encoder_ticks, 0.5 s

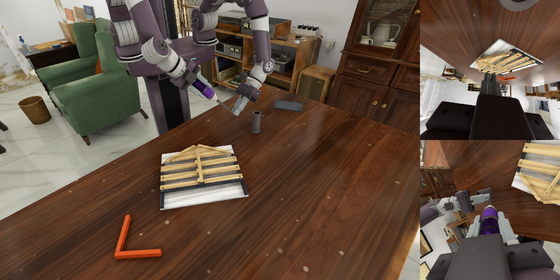R joints -3 20 33 92 61 49 -50, 457 -19 1052, 4 66 -75, 12 -75 -65, 35. L joints 13 44 34 87 72 49 14, 458 121 911, 13 -70 -70, 99 10 8, 2. Torso joints 783. Base. Camera 1147 -329 1423, -71 33 -63, 46 89 -5
2011,2276,2425,3093,2740,2605,1474,35,2199,2546,2434,3035,2869,2602,2210,2,783,0,0,2048

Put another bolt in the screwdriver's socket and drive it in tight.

1989,2297,2439,3078,2770,2586,1458,0,2199,2545,2434,3036,2870,2601,2209,0,783,0,0,2048
